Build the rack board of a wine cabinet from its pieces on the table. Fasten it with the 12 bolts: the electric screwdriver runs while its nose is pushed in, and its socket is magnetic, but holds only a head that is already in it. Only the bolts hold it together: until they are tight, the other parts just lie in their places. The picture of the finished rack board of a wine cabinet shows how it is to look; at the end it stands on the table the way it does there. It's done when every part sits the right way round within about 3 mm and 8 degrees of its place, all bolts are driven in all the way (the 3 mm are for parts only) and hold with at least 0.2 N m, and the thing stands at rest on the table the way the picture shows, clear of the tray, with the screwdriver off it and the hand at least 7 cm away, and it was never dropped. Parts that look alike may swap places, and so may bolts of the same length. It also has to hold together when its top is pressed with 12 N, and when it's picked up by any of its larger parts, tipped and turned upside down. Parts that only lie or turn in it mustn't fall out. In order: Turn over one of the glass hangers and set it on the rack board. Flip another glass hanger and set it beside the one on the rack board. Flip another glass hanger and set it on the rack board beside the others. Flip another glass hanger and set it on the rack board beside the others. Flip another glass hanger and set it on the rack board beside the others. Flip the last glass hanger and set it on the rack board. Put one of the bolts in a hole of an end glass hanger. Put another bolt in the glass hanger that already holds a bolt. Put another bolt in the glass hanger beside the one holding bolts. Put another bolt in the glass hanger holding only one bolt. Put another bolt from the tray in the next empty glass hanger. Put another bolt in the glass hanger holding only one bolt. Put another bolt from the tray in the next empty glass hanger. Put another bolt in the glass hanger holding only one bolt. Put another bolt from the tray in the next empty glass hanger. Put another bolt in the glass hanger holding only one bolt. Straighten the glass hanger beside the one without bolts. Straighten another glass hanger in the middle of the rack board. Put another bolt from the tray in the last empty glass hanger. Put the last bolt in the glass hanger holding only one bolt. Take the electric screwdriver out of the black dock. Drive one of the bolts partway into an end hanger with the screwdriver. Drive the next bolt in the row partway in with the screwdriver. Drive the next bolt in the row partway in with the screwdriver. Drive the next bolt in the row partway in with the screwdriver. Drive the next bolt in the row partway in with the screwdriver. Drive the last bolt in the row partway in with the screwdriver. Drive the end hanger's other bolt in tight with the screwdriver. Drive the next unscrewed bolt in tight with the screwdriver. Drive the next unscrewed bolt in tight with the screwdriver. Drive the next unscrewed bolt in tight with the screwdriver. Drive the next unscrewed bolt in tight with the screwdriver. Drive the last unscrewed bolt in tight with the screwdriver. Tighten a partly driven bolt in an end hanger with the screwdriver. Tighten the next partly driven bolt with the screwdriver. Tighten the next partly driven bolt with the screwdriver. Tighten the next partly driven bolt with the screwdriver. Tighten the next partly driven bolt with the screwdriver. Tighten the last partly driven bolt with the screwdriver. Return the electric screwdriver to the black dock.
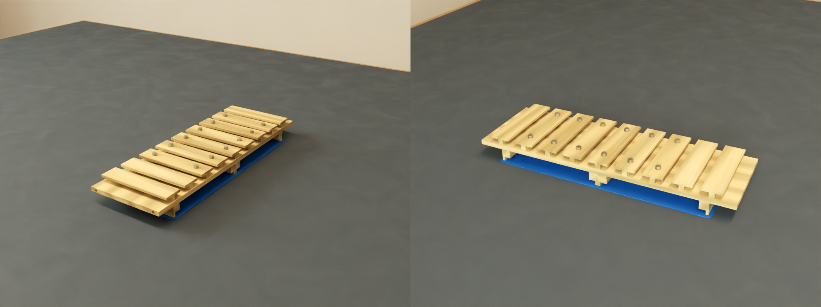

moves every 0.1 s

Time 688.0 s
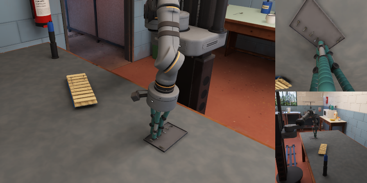C529 R516646438491599509570513429011e522530473

hold
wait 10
R500501500
R500502500
R500504500500501500500
R501506501
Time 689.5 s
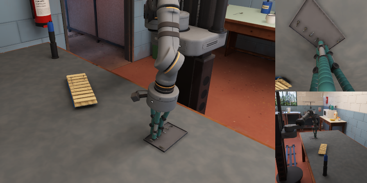C529 R516647438491599509569513429011e522531473

R501506502
R501504501500500501500
R500501500
hold
hold
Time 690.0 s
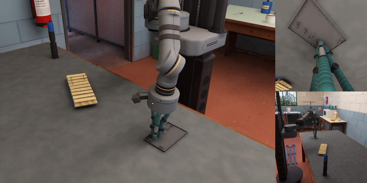C529 R516648439490599509569513429011e522532472

hold
hold
R500500500500500500490
hold
hold
hold
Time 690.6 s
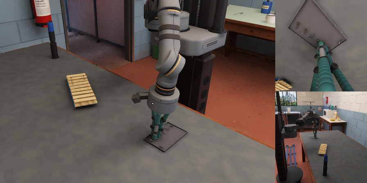C529 R516648439490599509569513429006e522532472

hold
hold
hold
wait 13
R500499500
R500497500
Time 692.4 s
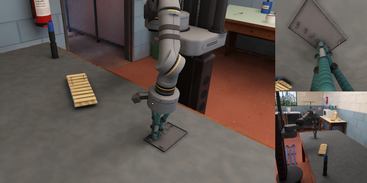C529 R516648439490599509569513429005e522532472

R499494501
R498490503501500501500
R495488507503499503500
R490487513506497505500
R484488521509495509500
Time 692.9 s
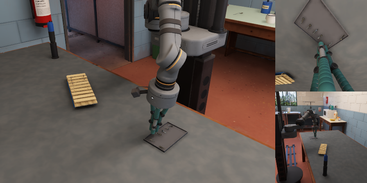C529 R514643442487598513570519431005e523528474

R477491529512494513500
R473494534513493515500
R470496535514493517500
R469496536514492518500
R469496537514492519500
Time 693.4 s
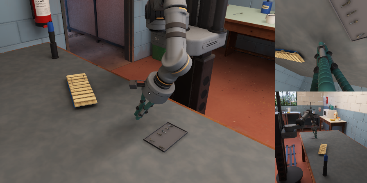C529 R501639457462588529569548445005e527529472

R470497537513492519500
R469497537513492520500
R469497537512492520500
R470498537511491519500
R469498540509489518500
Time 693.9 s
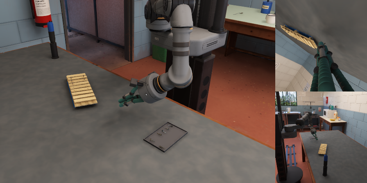C529 R483638479429558539551581471005e533539470

R469498542507487516500e508524508
R470497543506486513500
R470496544504484511500
R470496541503483509500
R468496540502482509500
